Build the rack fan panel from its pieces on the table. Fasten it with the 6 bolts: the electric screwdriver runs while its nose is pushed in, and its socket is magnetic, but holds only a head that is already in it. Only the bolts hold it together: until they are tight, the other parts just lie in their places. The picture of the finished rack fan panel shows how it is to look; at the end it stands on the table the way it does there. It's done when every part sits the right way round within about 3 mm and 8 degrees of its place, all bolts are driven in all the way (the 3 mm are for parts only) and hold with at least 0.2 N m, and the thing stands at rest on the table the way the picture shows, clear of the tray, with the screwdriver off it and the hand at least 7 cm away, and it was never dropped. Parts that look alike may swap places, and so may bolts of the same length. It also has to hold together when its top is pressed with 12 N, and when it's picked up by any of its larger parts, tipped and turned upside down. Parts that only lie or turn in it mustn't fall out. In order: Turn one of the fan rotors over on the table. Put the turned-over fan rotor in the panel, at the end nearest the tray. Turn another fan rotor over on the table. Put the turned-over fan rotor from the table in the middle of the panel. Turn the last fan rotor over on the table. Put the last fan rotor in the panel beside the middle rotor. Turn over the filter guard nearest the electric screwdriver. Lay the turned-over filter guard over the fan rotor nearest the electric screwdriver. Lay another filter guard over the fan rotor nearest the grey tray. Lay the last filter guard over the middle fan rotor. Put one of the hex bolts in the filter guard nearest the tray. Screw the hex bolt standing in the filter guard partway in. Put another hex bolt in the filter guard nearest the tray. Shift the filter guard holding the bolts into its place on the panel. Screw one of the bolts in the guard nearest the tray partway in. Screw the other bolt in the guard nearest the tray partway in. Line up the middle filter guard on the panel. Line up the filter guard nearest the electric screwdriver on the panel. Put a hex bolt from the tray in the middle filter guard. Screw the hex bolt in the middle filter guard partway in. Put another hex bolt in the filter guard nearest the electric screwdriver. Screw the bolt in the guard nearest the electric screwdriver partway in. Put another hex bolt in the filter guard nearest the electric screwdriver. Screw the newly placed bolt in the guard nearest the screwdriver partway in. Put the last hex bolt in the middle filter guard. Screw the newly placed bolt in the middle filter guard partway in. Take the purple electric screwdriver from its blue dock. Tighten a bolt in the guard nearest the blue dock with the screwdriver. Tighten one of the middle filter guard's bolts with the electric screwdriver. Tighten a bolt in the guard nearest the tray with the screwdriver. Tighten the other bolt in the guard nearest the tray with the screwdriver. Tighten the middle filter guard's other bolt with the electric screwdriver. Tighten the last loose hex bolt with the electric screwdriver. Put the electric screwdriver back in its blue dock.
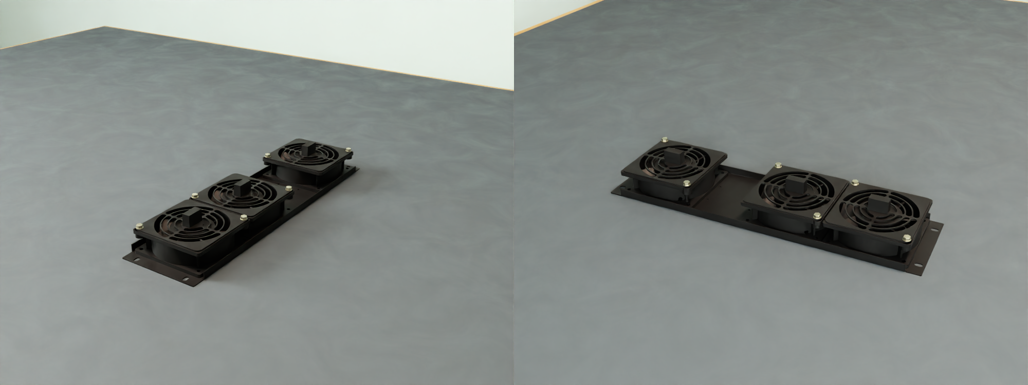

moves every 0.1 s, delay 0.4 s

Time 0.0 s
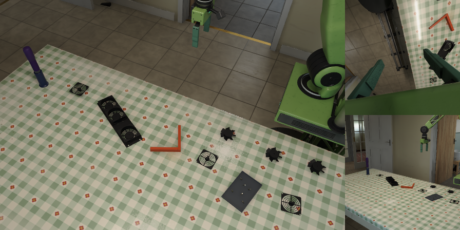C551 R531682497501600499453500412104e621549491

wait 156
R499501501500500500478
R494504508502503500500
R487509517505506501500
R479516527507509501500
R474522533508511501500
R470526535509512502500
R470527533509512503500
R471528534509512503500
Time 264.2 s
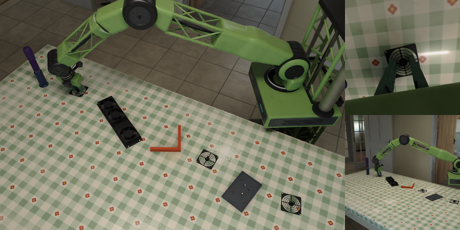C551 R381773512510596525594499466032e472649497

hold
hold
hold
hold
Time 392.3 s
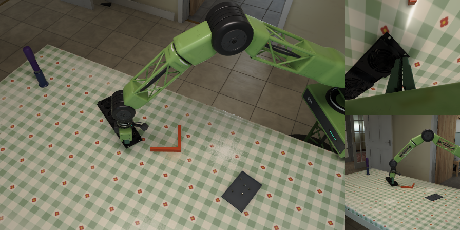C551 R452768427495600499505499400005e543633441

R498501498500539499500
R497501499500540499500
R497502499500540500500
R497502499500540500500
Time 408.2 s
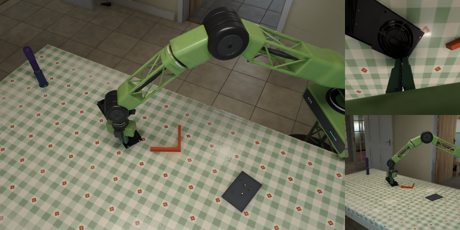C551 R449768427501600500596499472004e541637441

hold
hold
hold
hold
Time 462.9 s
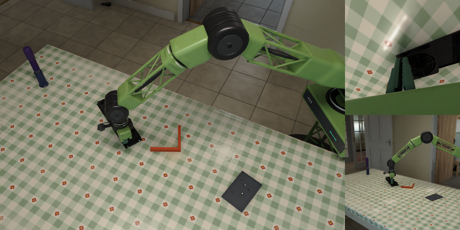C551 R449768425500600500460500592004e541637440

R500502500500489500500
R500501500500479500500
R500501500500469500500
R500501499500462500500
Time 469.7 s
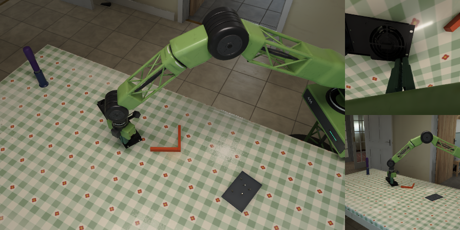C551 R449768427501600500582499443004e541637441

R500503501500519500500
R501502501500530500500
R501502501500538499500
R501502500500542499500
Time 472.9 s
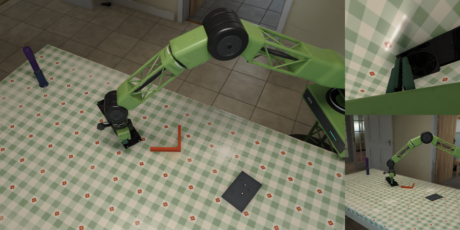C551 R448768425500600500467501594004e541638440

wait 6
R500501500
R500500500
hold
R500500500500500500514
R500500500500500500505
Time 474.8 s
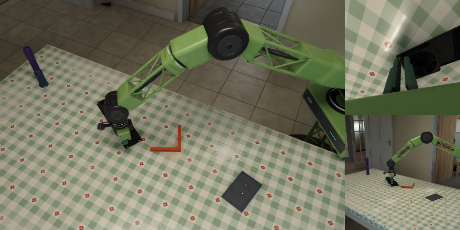C551 R448768425500600500467500594011e541637440

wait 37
R500499500
hold
R500498500
R500498500500500500509
R500496500
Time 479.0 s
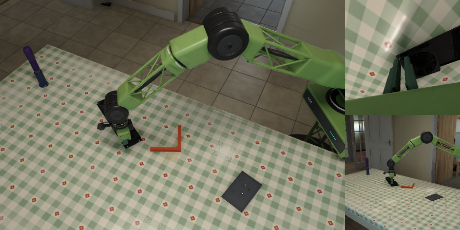C551 R448768425500600500467500594011e541637440

R500496500
R500496500500493500500
R500497500500482500500
R500497500500472500500
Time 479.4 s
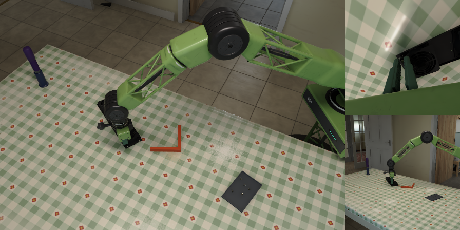C551 R448767425500600500467500594012e541637440

R500498500500464500500
R500499500500459500500
R500499500500458500500
R500500500500458500500
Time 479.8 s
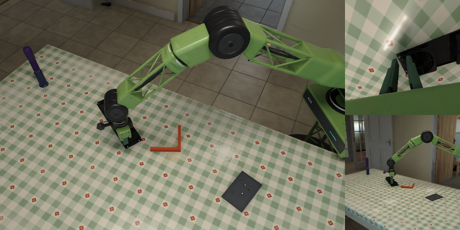C551 R448766425499600500456500590020e542636440

R499501500500462500500
R499501500500469500500
R500500500500480500500
R500500500500491500500
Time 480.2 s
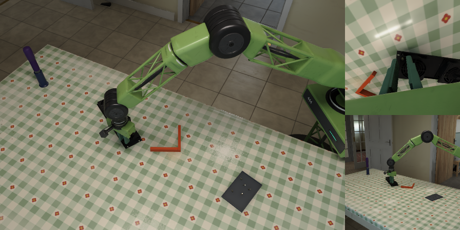C551 R449765425500600499414500551020e542636440

hold
hold
hold
hold
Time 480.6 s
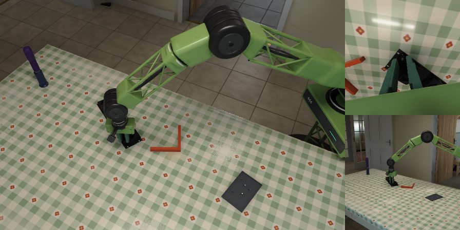C551 R449765425500600499400500507020e542636440

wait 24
R500500500500497500500
R500500500500487500500
R501500500500476500500
R501500500500467500500
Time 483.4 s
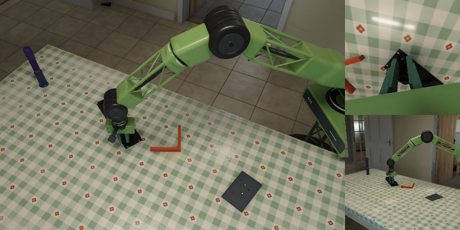C551 R449765425500600499400500505020e542636440

R500500500500461500500
R499500500500459500500
R500500500500458500500
R500499500500458500500
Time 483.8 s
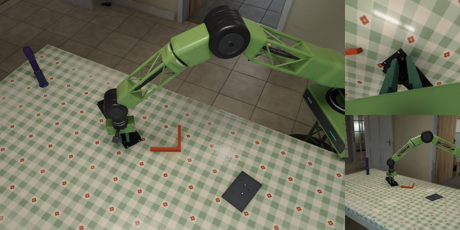C551 R450765425500600499402500481020e542636440

R500499500500458500500
R500500500500458500500
R500500500500459500500
R500500500500459500500
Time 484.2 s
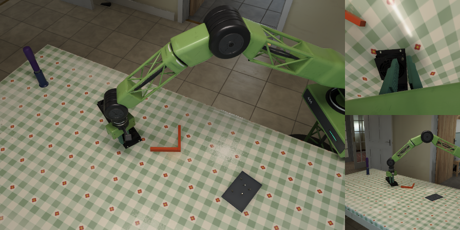C551 R450765426501600499431500427020e542636440

R500500500500458500500
R500500500500458500500
R500500500500458500500
R500500501500458500500
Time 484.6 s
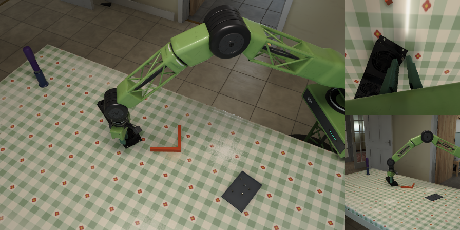C551 R450765427501600499486499401020e542636440

R500500501500458500500
R500500500500459500500
R500500500500459500500
R500500500500458500500
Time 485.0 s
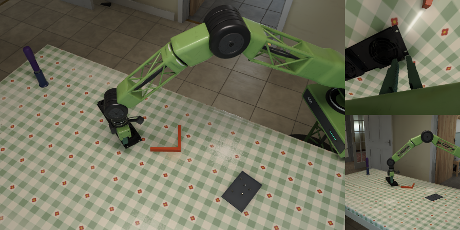C551 R449765427501600500540499408020e542636440

R500500500500458500500
R500500500500458500500
R501500500500458500500
R500500500500458500500
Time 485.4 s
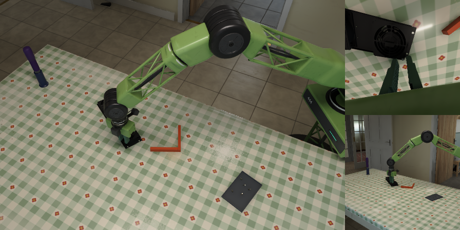C551 R449765427501600500590499456020e542636441

R500500500500459501500
R500501500500459501500
R500500500500458500500
R499500499500458500500
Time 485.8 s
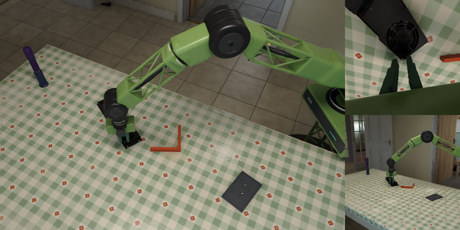C551 R448765427501600501599499517020e542636441

R500500500500458500500
R500500500500459500494
R500502501500463500500
R501503500500469500500
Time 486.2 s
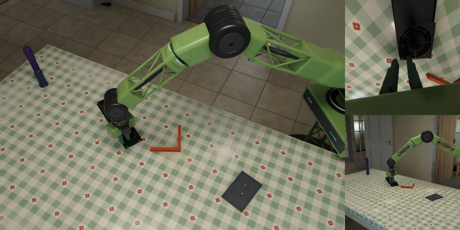C551 R448765426500600501570499571020e542636441

R501504500500481500500
R500504499500492500500
R499504500
R499503500
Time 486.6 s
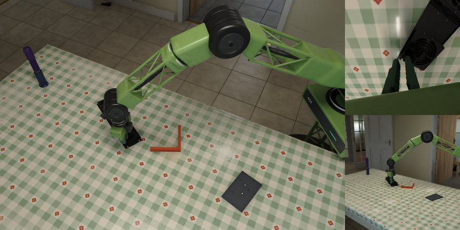C551 R448765426500600500525500597014e542636441

hold
R500502500500501500497
hold
R500501500500500500488
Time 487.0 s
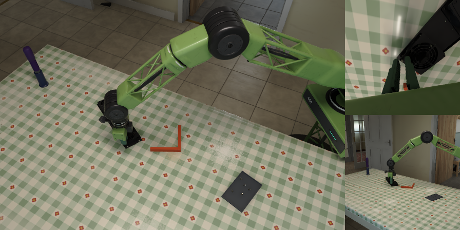C551 R448767425500600500508500600014e541637440

hold
hold
hold
R501499500
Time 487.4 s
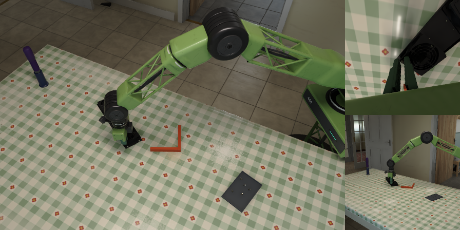C551 R448768426500600500508500600007e541637440

hold
R500499500
hold
hold
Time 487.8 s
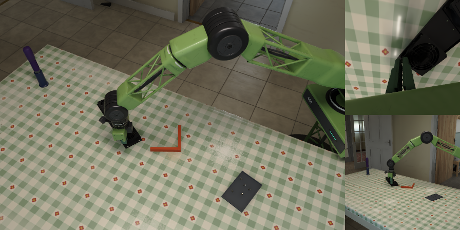C551 R448768426500600500508500600005e541637440

hold
hold
hold
hold
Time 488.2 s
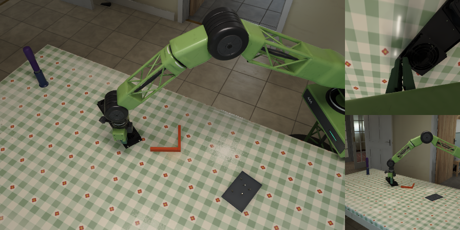C551 R448768426500600500508500600005e541637440

hold
hold
hold
hold
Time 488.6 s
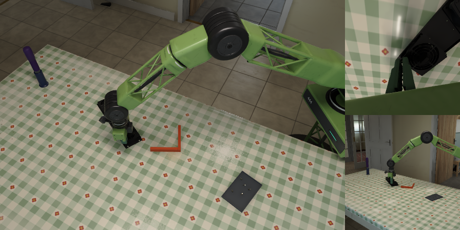C551 R448768426500600500508500600005e541637440

R500500500
R500501500
R500501500
R500502500
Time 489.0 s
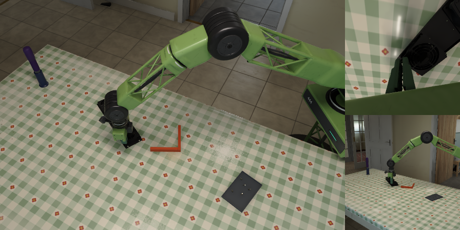C551 R448768426500600500508500600005e541637440

hold
hold
hold
hold
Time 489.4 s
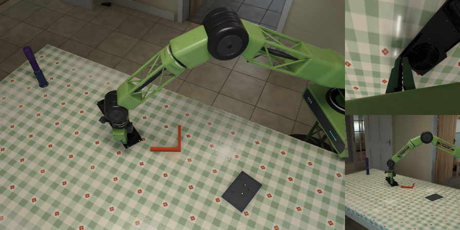C551 R448768426500600500508500600005e541637440

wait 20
R500502500500505500500
R500502500500514500500
R500502500500524500500
R500503501500534500500
R500503501500539500500
R500503501500541500500
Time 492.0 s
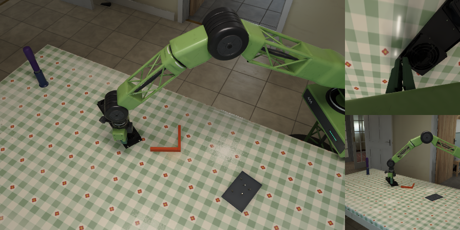C551 R448768425500600500511500599005e541637440

R500503501500541500500
R500503500500541499500
R500503500500541499500
R500503500501542500500
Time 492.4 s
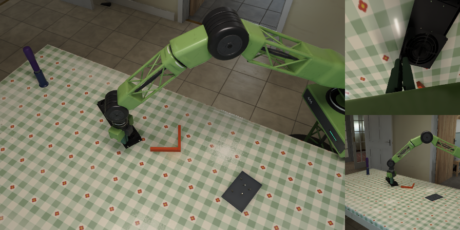C551 R448768426500600500553500585005e541637441

R500503500501542500500
R500503500500541500500
R500502500499541500500
R500502500500541500500
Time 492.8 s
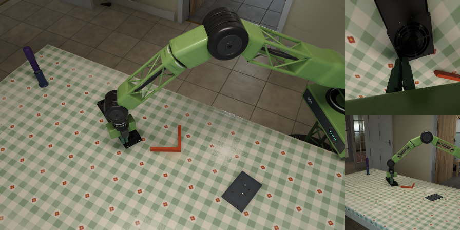C551 R448768427501600500592499539005e541637441

R500502500500541500500
R500502500500541500500
R500502500500542500500
R500502499500542500500
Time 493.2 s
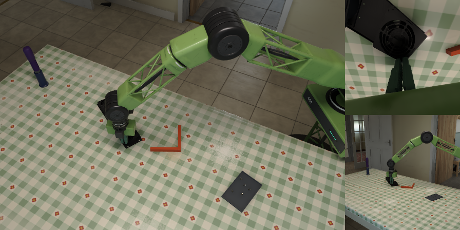C551 R448768427501600500598499479005e541637441

R501502499500541500500
R501502499499537500500
R500502500499530500500
R500502500500520500500
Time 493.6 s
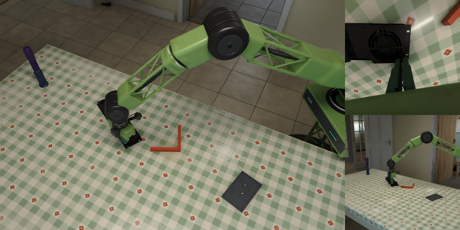C551 R449768427501600500568499427005e541637440

hold
R500502500500502500500
hold
hold
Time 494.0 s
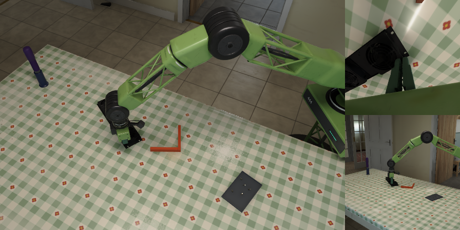C551 R450768427501600499522499402005e541637440

hold
hold
hold
hold
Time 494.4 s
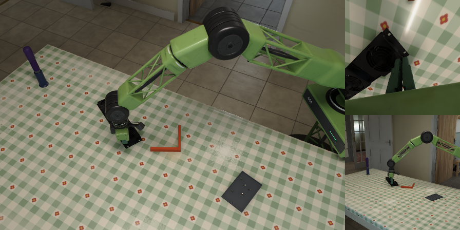C551 R450768427501600499514499401005e541637440

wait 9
R501502500500506499500
R501502499500515499500
R501502499500526500500
R500502499500535500500
R500501500499539500500
R500501499499541500500
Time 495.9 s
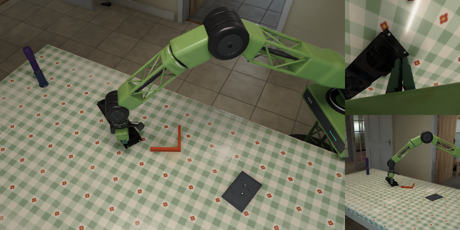C551 R450768427501600499513499401005e541637440

R500501499500541500500
R500501499500541500500
R500501499500541500500
R500501500499541500500
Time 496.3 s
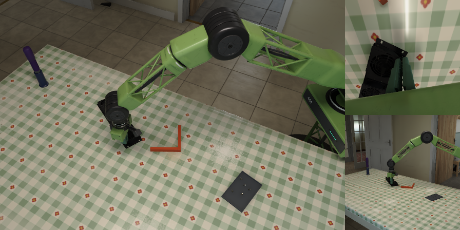C551 R450768426501600499465499406005e541637440

R500501500499541500500
R500501500500541500500
R500501500500540499500
R500501500500540500500
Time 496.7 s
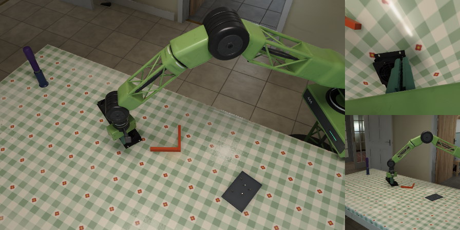C551 R450768426500600499422499438005e541637440

R499501500500541500500
R500501499500541500500
R500501499500541500500
R499501499500540500500
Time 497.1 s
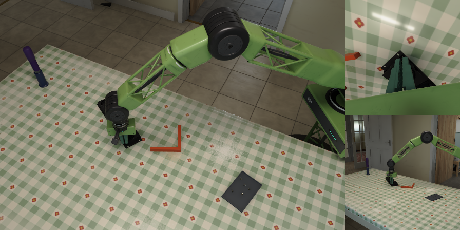C551 R450768425500600499400500501005e541637440

R499501500500540500500
R499501500500536500500
R500501500500529501500
R500501500500518501500
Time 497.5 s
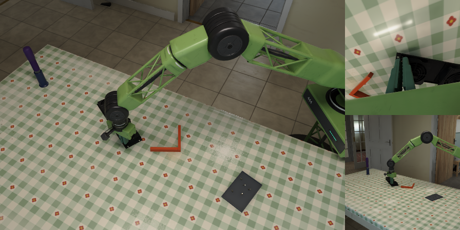C551 R449768425499600500419500559005e541637440

R500501500500507500500
hold
hold
hold
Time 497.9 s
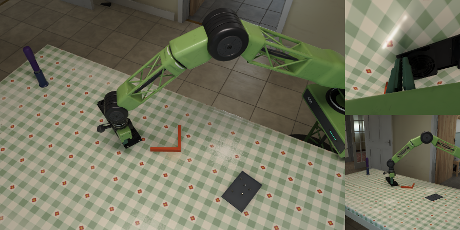C551 R448768425499600500459499591005e541638440

hold
hold
hold
hold
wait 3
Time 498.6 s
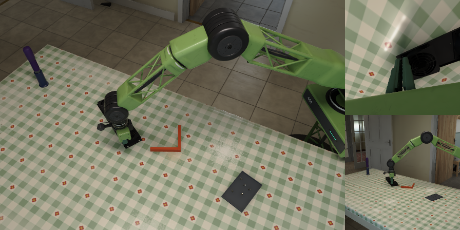C551 R448768425499600500465499594005e541638440

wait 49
R499501500
hold
hold
R500501500
hold
hold
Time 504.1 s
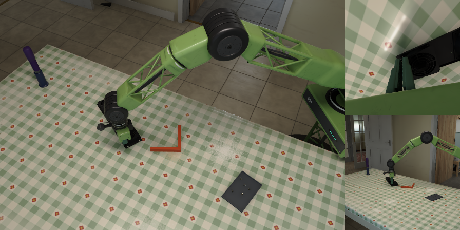C551 R448768425500600500465499594005e541638440

hold
hold
hold
hold
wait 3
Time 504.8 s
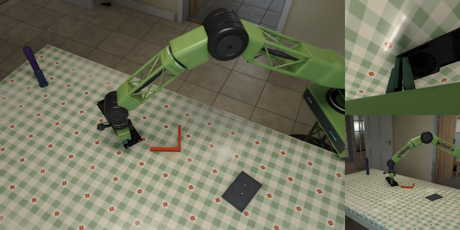C551 R448768425499600500465499594005e541638440

hold
hold
R500500500500500500514
R500500500500500500505
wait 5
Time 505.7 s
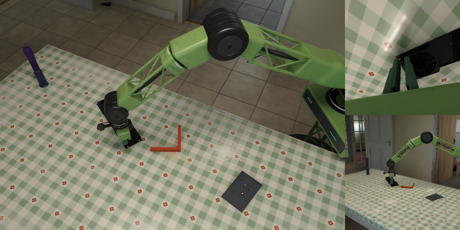C551 R448768425499600500465499594012e541638440

hold
hold
R500499500
R500498500
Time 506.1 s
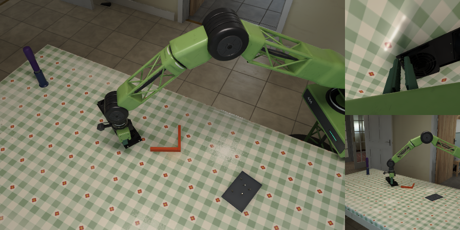C551 R448768425499600500465499594012e541638440

R500497500
R501497500500500500509
R501496500
R500495500
R500494500
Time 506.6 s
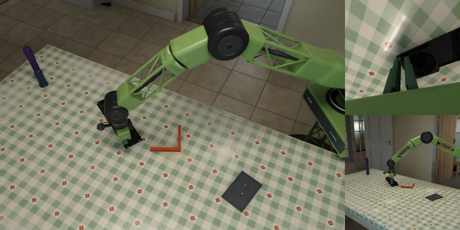C551 R448768425499600500465499594011e541637440

R500496500
R500498500
hold
hold
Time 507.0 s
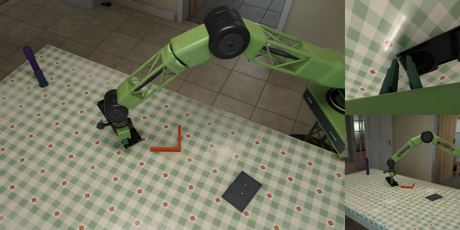C551 R448766425499600500465499594020e542636440

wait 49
R501496500500499500500
R502488500500497499500
R506483500502490498500
R513486502504480497500
R518490503505472495511
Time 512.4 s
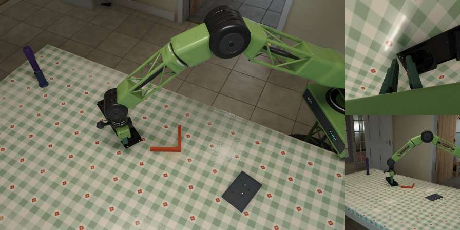C551 R448765425499600500465499594020e542635440

R520491504506469494500
R521494504506468493500
R522494504506468492500
R522494505505468491500
